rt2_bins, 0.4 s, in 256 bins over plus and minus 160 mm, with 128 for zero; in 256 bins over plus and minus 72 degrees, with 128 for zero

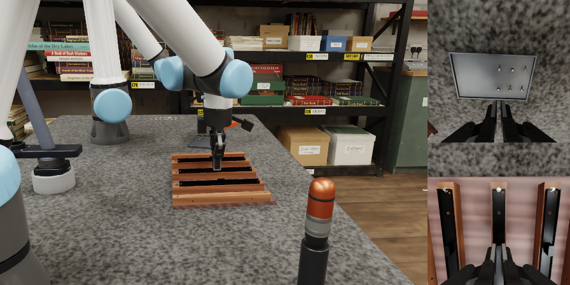R 428 12 59, 0 0 -100, 3 -100 0, 7. L 450 373 60, 22 -6 -97, 23 97 -1, 6. Camera 337 -841 379, 9 95 -30, 100 -9 1

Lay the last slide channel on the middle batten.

0 128 128 128 128 128 128 183 128 128 128 128 128 128 231
